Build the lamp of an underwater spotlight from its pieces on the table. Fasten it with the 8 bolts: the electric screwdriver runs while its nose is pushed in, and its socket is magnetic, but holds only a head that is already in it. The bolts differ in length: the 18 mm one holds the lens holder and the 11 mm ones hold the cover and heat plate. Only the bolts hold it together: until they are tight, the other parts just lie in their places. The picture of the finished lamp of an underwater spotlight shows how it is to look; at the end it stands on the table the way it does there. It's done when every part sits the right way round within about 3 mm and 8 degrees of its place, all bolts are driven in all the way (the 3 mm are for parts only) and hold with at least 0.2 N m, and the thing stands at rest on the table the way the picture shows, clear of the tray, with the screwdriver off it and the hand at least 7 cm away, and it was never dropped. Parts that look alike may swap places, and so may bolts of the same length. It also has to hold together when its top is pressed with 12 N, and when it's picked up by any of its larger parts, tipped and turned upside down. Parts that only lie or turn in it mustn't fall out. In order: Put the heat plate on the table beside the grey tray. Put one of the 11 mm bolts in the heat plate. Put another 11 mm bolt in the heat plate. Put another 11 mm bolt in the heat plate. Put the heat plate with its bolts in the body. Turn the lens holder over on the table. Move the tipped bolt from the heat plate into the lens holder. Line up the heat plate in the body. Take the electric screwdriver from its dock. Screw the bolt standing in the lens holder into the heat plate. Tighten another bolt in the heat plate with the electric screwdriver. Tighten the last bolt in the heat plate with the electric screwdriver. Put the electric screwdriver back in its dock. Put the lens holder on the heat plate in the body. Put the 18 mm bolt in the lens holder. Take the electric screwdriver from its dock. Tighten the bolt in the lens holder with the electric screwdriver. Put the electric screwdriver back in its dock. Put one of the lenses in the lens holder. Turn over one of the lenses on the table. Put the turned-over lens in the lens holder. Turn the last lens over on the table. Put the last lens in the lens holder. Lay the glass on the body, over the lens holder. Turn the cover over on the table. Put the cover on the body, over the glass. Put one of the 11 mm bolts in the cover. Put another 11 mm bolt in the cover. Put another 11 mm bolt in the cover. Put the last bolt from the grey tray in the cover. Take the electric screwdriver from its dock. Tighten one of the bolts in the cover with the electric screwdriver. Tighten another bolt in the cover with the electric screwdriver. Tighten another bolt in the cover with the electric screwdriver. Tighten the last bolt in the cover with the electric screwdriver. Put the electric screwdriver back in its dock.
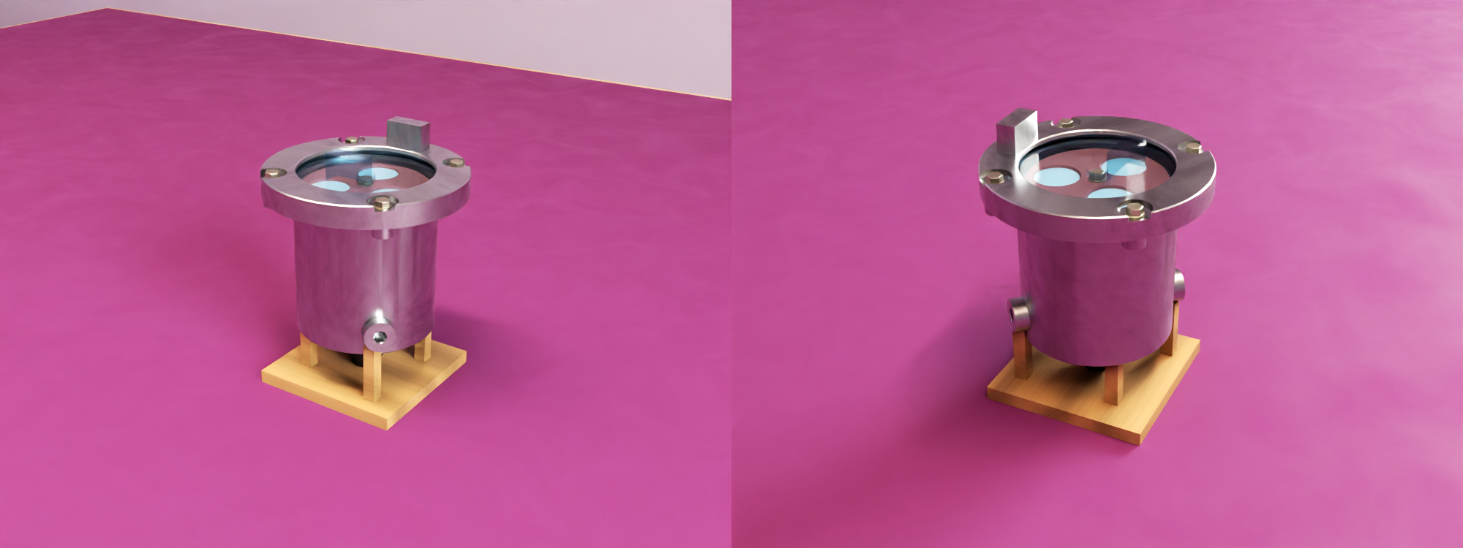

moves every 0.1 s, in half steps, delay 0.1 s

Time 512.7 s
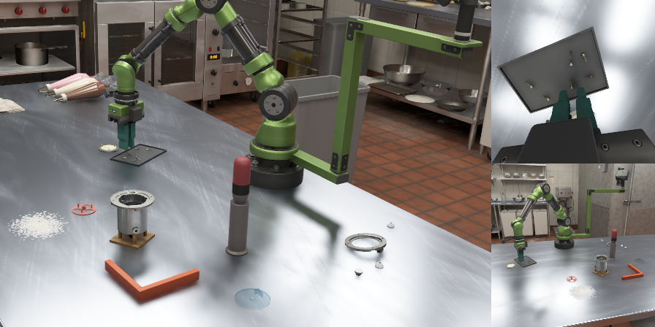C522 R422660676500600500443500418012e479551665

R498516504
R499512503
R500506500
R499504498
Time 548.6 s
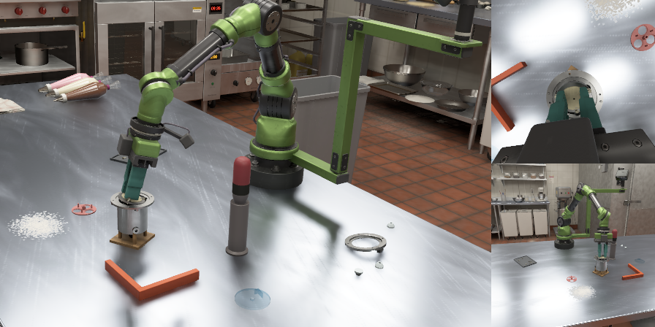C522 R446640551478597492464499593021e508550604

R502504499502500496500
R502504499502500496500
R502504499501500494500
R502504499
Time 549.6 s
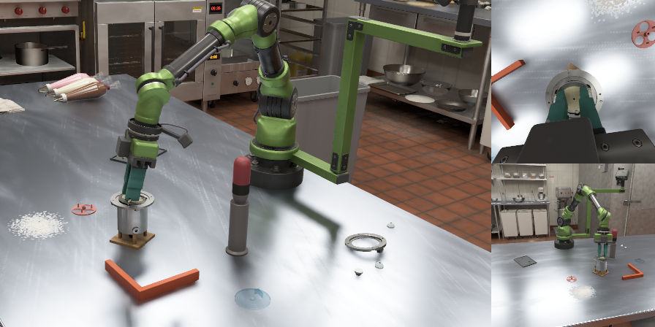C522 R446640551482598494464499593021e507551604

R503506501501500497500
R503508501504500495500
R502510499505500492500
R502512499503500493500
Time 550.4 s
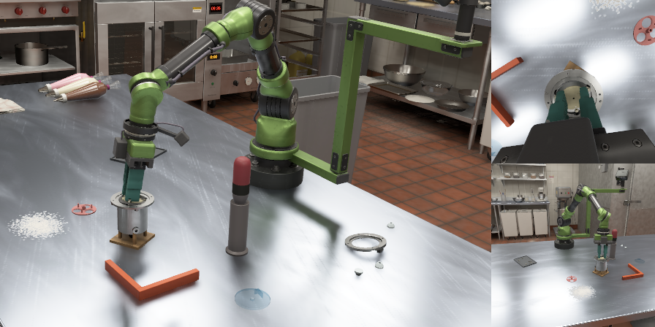C522 R446641551488599495464500593021e504553603

R503518501505500490500
R500508500503500491500
R500510500505500492500
R500510500503500493500
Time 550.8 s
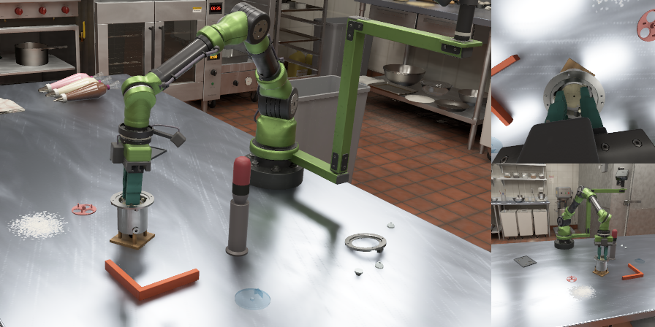C522 R446643551494600498464500593023e502555601

hold
hold
hold
hold
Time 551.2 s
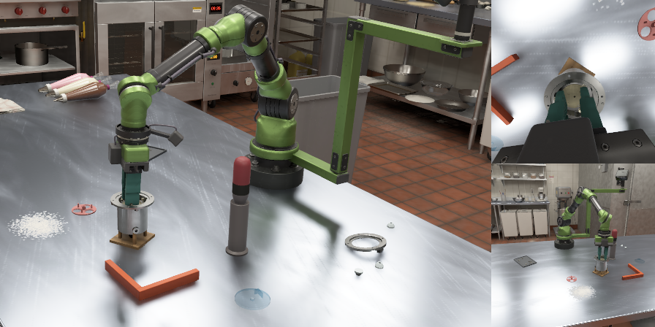C522 R446643551496600499464499593023e500556600

hold
hold
R501508502
R501504502
R500502500
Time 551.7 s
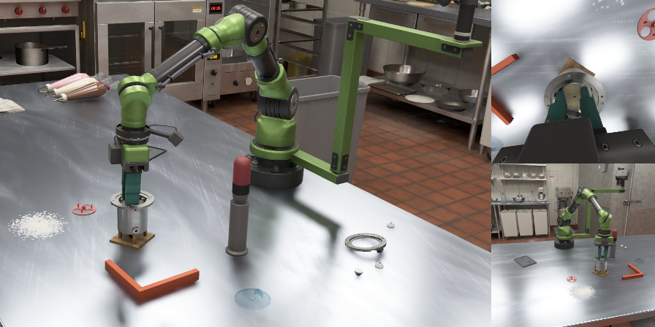C522 R446643551496600499464499593023e500556600

R500500500
hold
R501502502
hold
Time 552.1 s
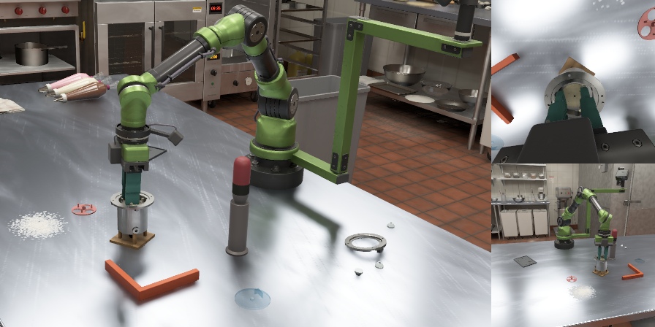C522 R446642551497600500464499593023e500556600

R503502501
R503506501
R501508502
hold
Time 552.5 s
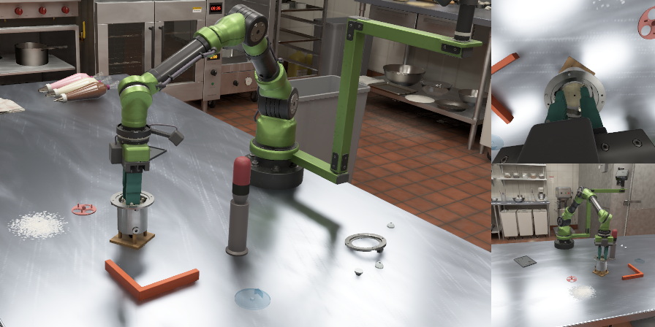C522 R446642551496600499464499593023e501556601

R499510503
hold
hold
hold
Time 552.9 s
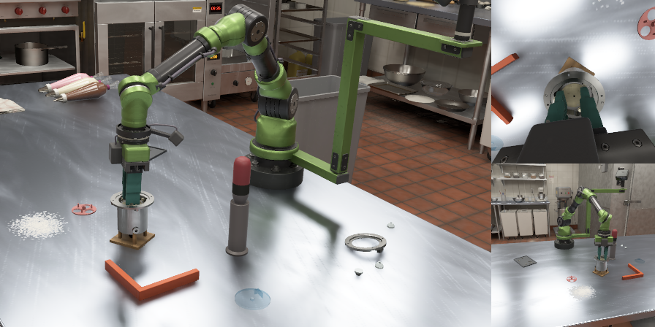C522 R446642551496600499464499593023e501556601

hold
hold
hold
hold
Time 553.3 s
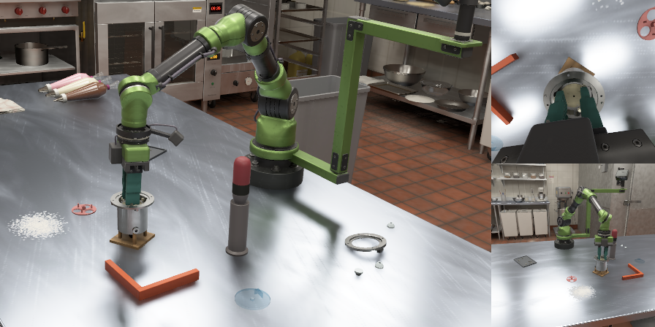C522 R446642551496600499464499593023e501556601

R501508502
R500506500
hold
R500504500
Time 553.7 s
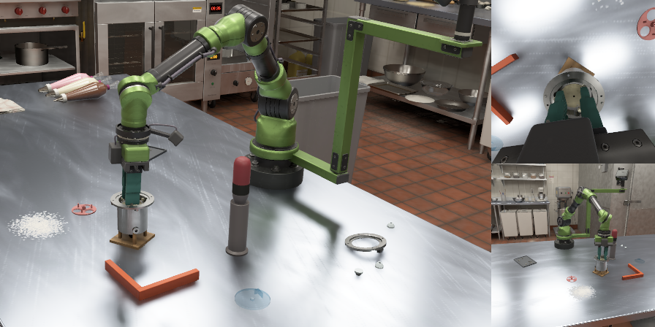C522 R446642551496600500464499593023e501556601

R501502502
hold
R502500499
hold
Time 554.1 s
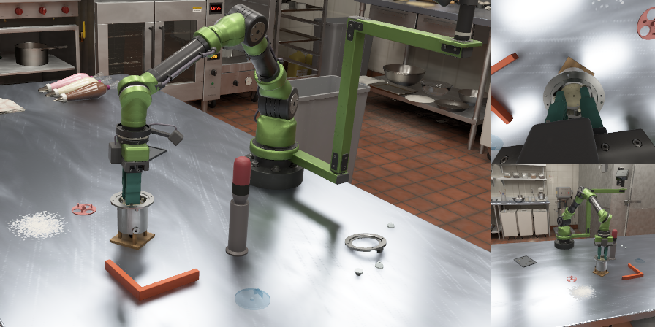C522 R446642551497600500464499593023e500556601

hold
R500502500
hold
hold
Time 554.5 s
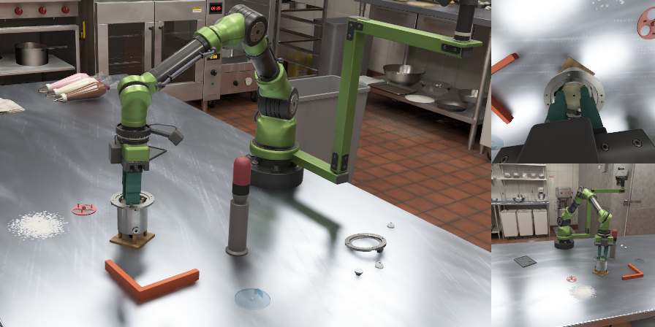C522 R446642551497600500464499593023e500556601

hold
hold
hold
hold
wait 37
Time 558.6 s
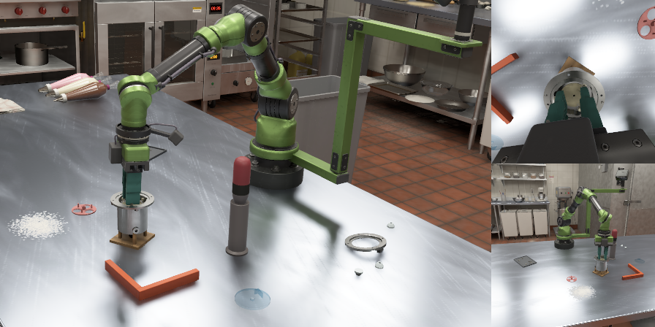C522 R446642551497600500464499593023e500556601

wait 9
R500502500500500500491
hold
hold
hold
hold
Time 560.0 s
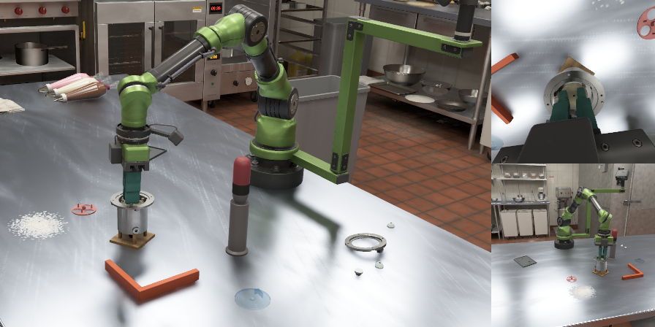C522 R446642551497600500464499593014e500556601

R500498500
R500494500
R498488501
R497480499501500497500
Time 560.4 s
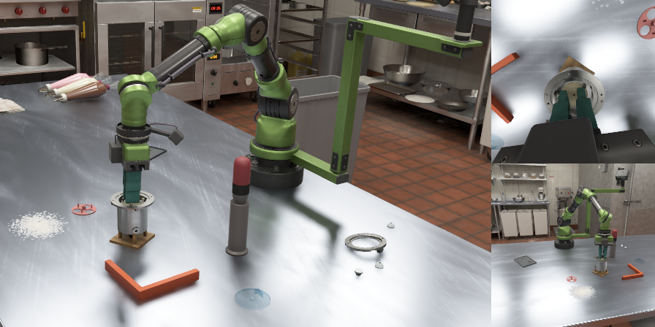C522 R446641551497600500464499593014e501556601

R491472497503500491500
R481470493506500484500
R472472490509500477500
R468474487510500472500
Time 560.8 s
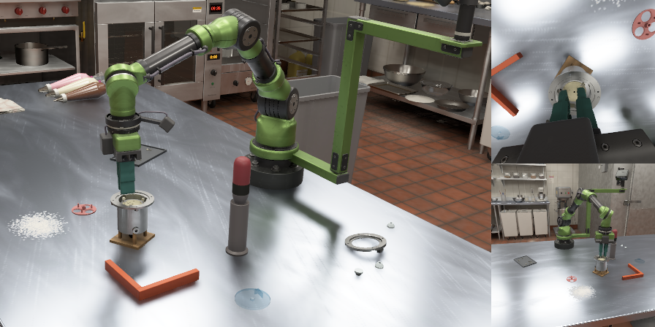C522 R443636550506600503464499593014e497558600

R475480490510500475500
R482488495505500482500
R491494497502500492500
R497498499501500497500
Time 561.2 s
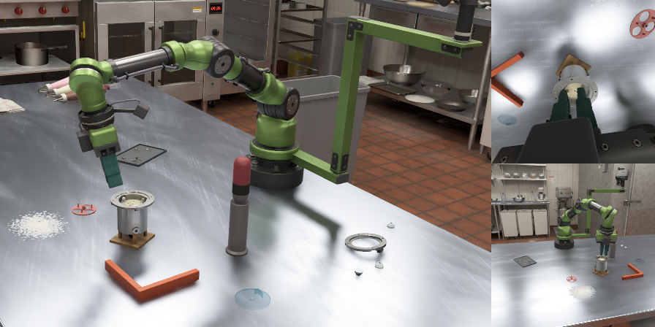C522 R438632548521597509464499593014e483574596

hold
hold
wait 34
R497502507501504497500
R493504514503512493512
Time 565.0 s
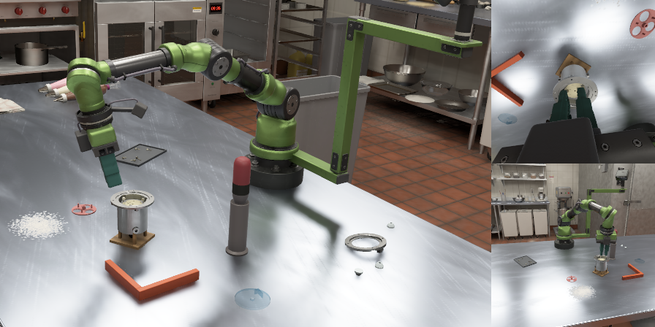C522 R438631548522597509464499593014e482575596

R485510529503524486500
R478516543504534481524
R474522552503542475500
R470524557502548473513
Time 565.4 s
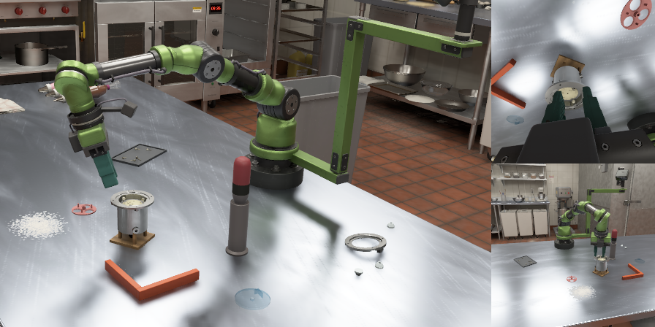C522 R435634554533594507481500598037e477578599

R467528559500550471500
R466530558497550469512
R465534556493552471500
R462538555492552472508
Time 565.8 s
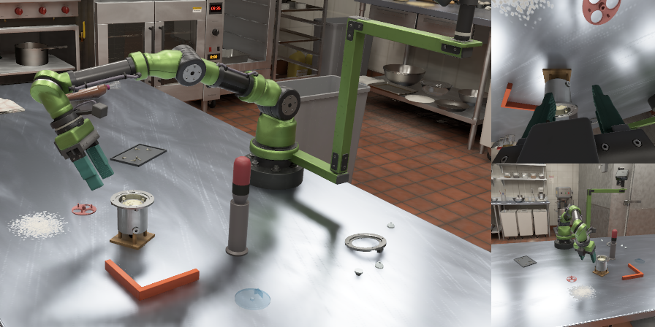C522 R428640567552585490518500598062e466582608

R459540558487550473500
R457538559485550474500e463528550
R456542557485552476500
R455544553481552479500
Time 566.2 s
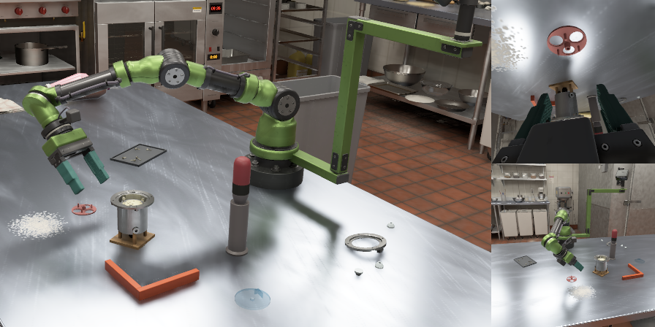C522 R418649581559568457559500581070e456589622

R458542549481546481500
R465538542483538485500
R475528531486528490500
R482516521492518495500
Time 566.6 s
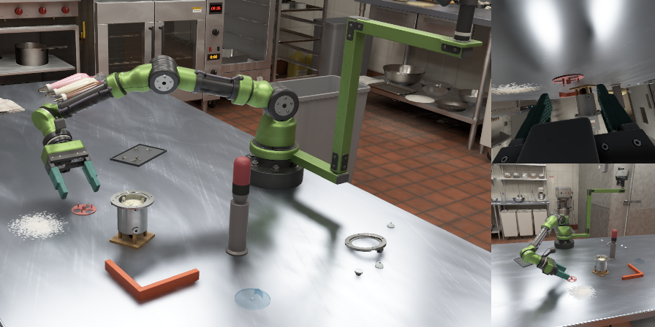C522 R410657590550554433580499559070e452594630

R492510510496510498500
hold
R500500500
hold
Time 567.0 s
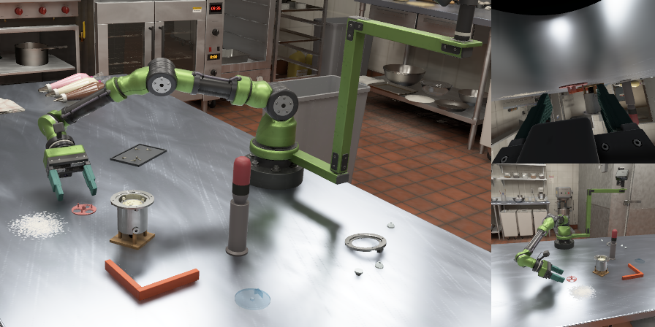C522 R408660593545550426586500552070e451596633

hold
hold
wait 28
R505498492
R511496481
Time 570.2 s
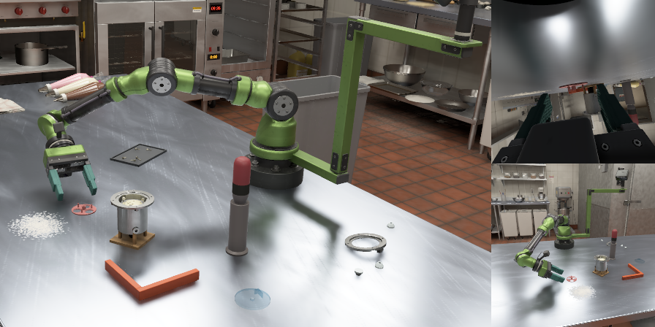C522 R408660593545550426586500552070e451596633

R521494465
R527492454
R527496457
R518506469
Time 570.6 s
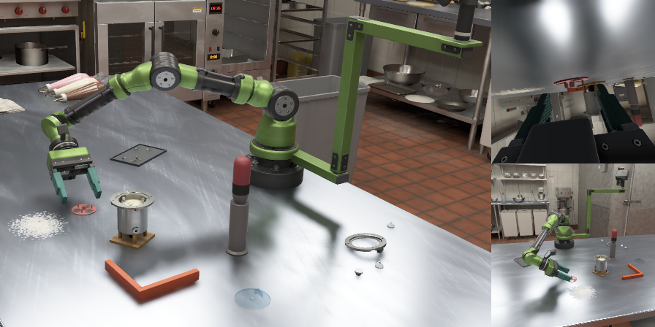C522 R413658584545550426586500552070e454590626

R511514484
R503518493
R501516497
R500510500
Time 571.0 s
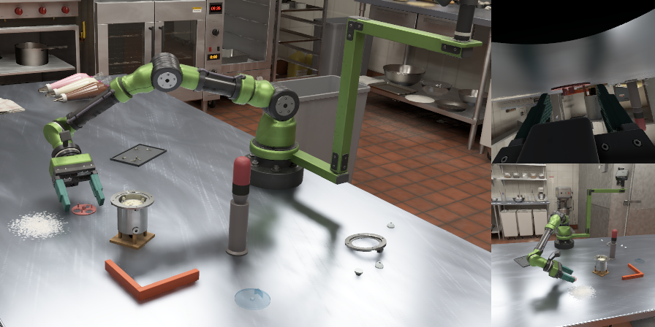C522 R414661581545550426585500552070e454591625

R498506501
hold
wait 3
R501504502503500501497
hold
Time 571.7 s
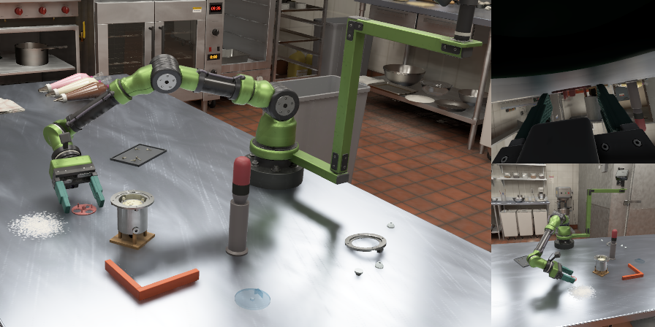C522 R414662581545550426585500552069e454592625

hold
hold
hold
R501504502500500500497
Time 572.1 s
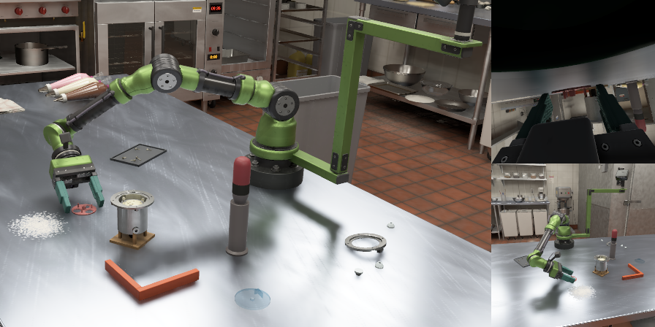C522 R414662581545550426585500552067e454591625

hold
R500504500500500500497
hold
R500504500501500502497
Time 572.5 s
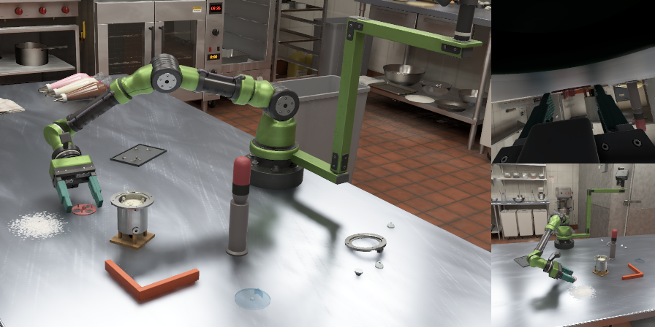C522 R414662581545550426585500552062e454591625

hold
R500504500500500500497
hold
R500504500503500501497
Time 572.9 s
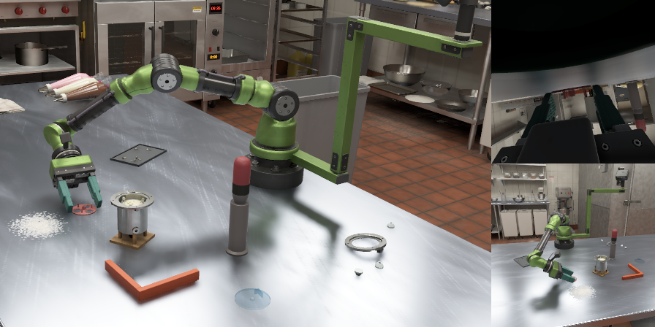C522 R414662581545550426586500552057e454592625

hold
R501504502500500500497
hold
hold
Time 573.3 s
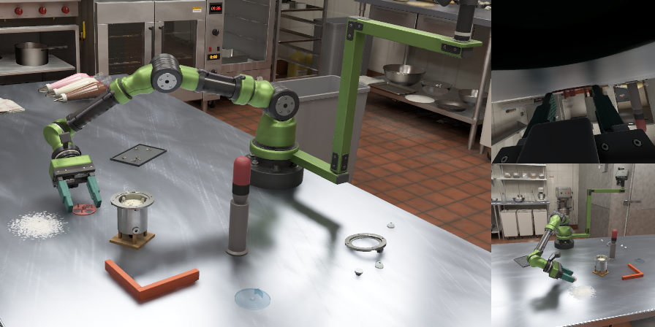C522 R414662581545550426586500552055e454592625

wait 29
R500498500
R500492500504498502500
R501480502509488506500
R502474503514478510500
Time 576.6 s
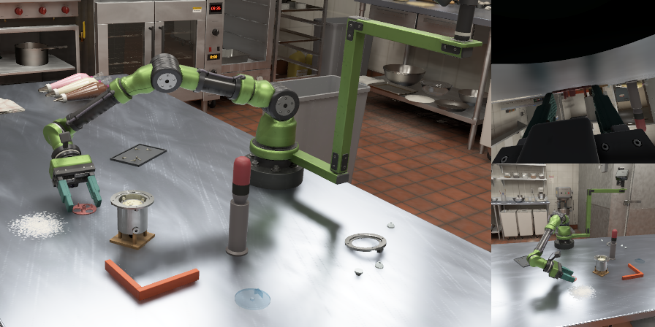C522 R414661581545551427585500552055e454591625

R504476502520464516500
R507482503524452523500
R506486506525448527500
R503488505523448528500
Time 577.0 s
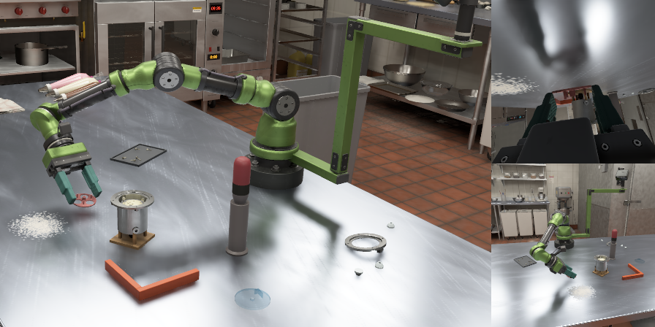C522 R415656582554566448569500573055e456590622

R499490506519450530500
R496492505516450532500
R495492503513448535500
R497494502509448537500e540460458
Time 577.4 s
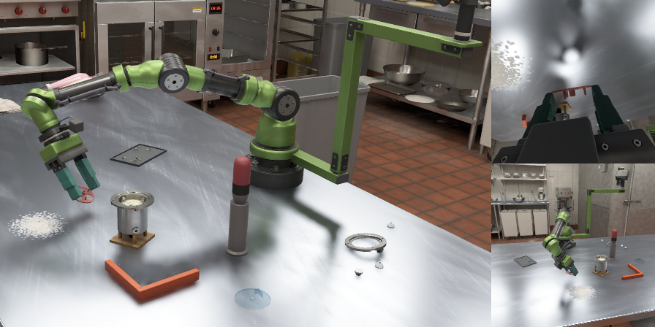C522 R415654583550584481535500593055e459589616

R496498500505448537500
R494500499502448537500
R492500498499448536500
R492500495495450537500
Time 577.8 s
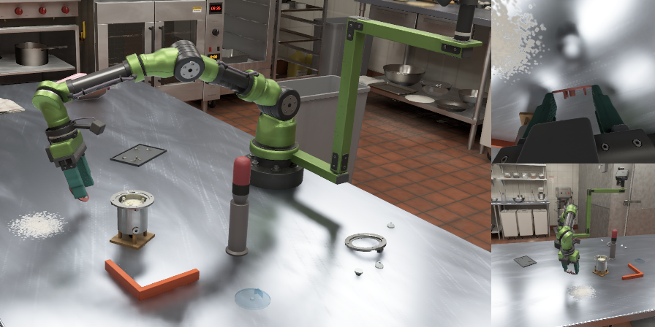C522 R414653584525597502490500600055e471575607

R493500493489450535500
R493498493487448535500
R492498491484448534500
R494498490483448532500
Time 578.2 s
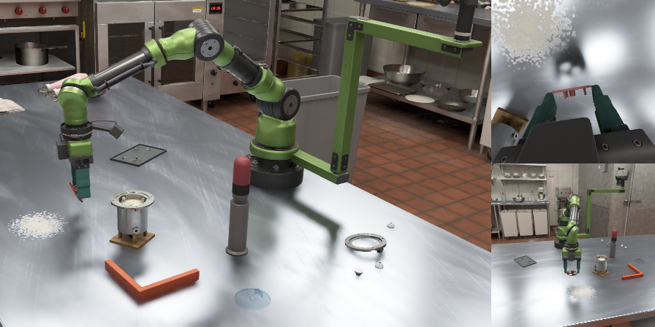C522 R412653582501600500457501590055e479565608

R495500489479448530500
R494502487475450528500
R497506485470450524500
R500508486468448521500
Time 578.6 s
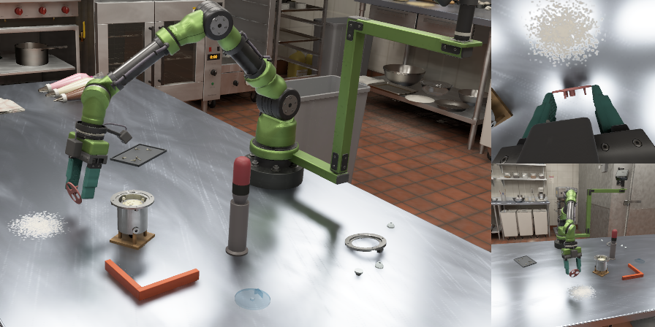C522 R411654580482596480425500566055e481556617

R502510484469448518500
R504510483468448516500
R505512485465448513500
R505510485465450508500
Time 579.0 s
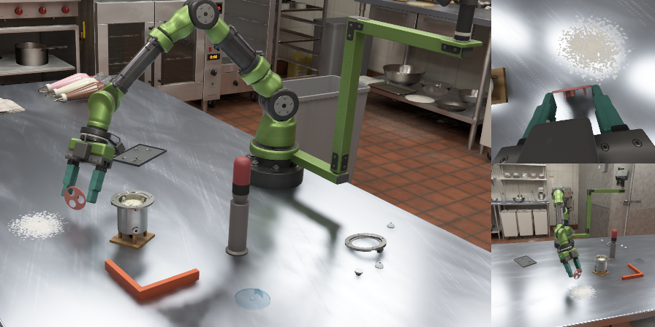C522 R412656576483585450405500532055e472557636

R504510488470460505500
R505514492478470502500e464546540
R503516498487484501500
R502516503
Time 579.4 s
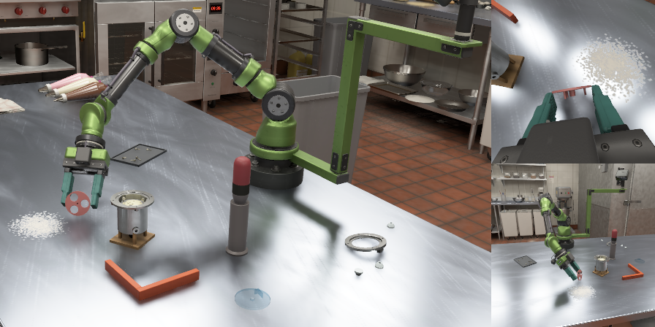C522 R413659574499571430400500502055e461568650

R500514512
R499510517
R500508522504498500500
R501508523512498500500
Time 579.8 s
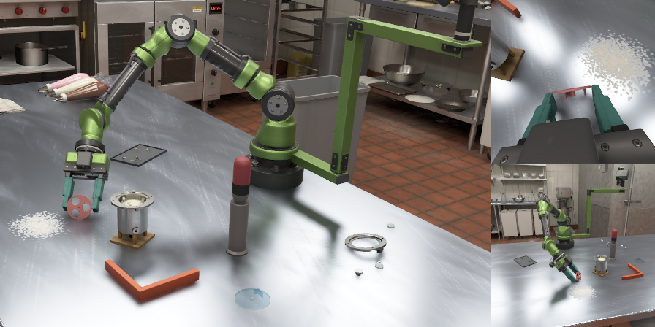C522 R413662576500570429400500500056e459570653

R502508525524500501500
R503508527536500501500
R501504523542500499500
R500504522545500500500
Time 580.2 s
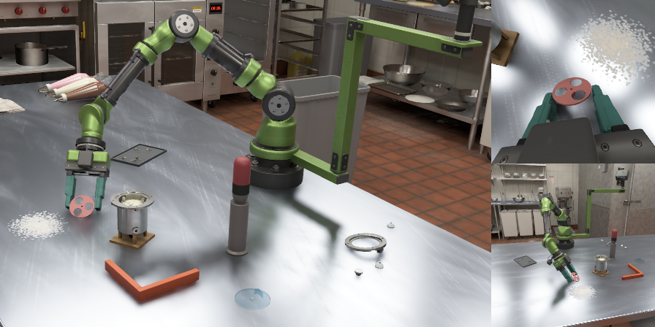C522 R413663581500581441400499499056e462565646

R497504518546500501500
R498504516542500502500
R500506512532500501500
R500506507520500501500
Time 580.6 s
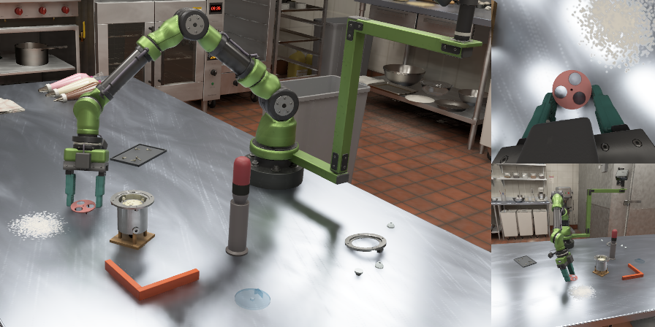C522 R413664586500596471400499499056e468562630

R500506504510500501500
hold
hold
hold
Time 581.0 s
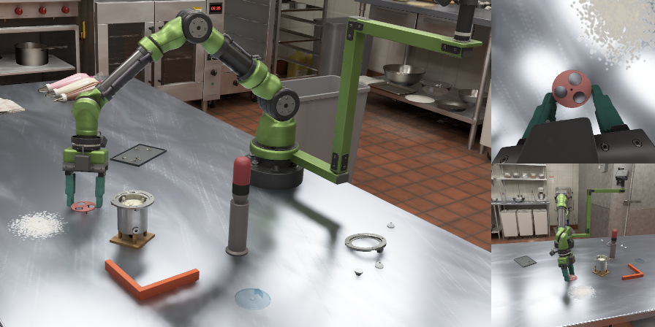C522 R413664586499598479400499498056e470562626

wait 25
R500506504502500499514
hold
hold
hold
hold
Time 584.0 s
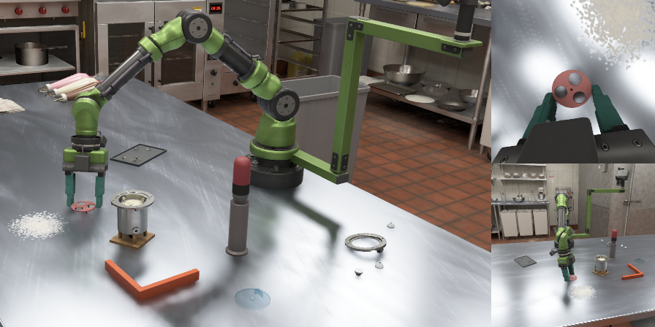C522 R413664586499598480400499498061e470562625

hold
hold
R499494498
R501484497
R506470494
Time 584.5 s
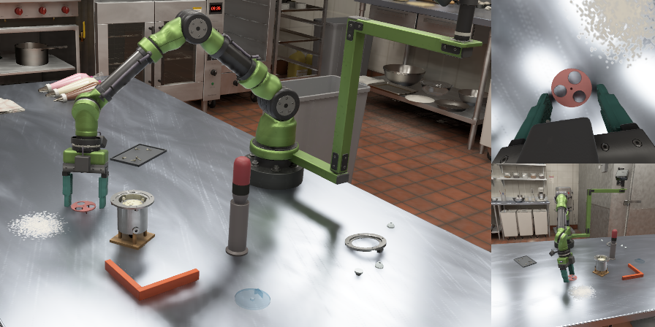C522 R413663587500598480400499499070e470562626

R511458488500498500493
R518444479503498501500
R527434471504496500483
R536432460507494500500
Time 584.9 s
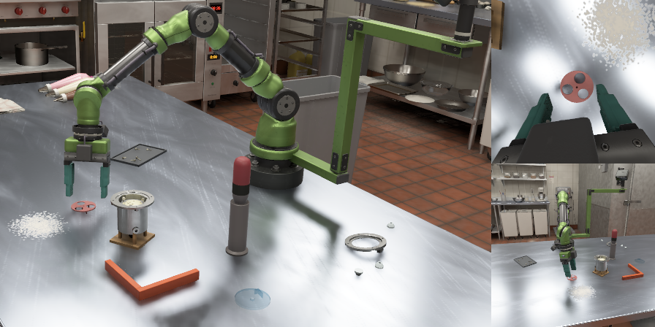C522 R415655584499598481400499498063e474558625

R542434451507492500490
R546440446509492499500
R549446443510492501490
R552454440510490501500
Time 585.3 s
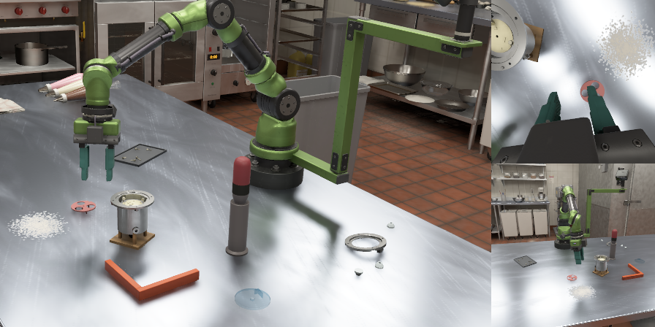C522 R424640574500599486400499492042e483552622

R555464438510490501494
R556476435510490501500
R554490437510490501500
R549504443508490502500
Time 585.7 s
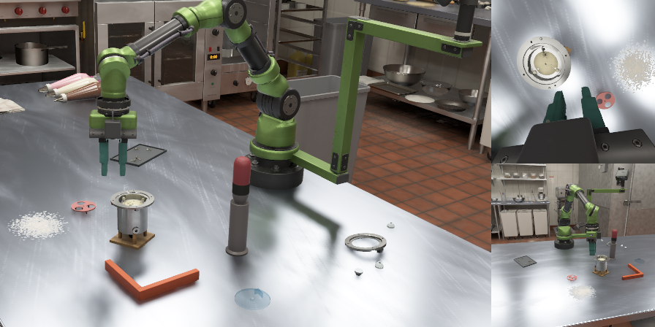C522 R436632560500600494401499485026e489551615

R540510451507492500500
R527510468504496500500
R515510483503498501500
R507504493
